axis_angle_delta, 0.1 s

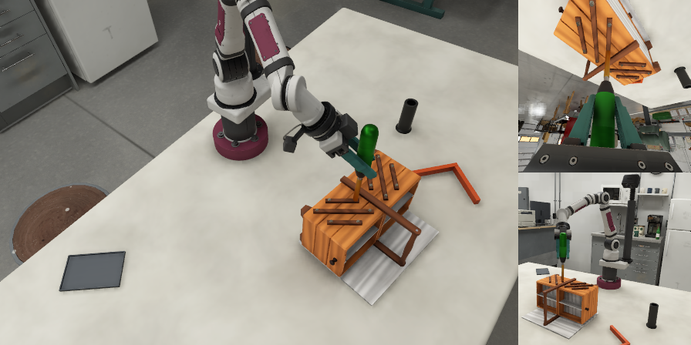R 453 -82 284, 55 37 -75, -56 83 0, 32. Camera 645 -603 921, -44 45 -78, 77 64 -6

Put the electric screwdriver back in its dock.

position: 0.0 0.0 1.2; rotation: -0.87 0.45 -0.22 0.3; gripper: 0.0
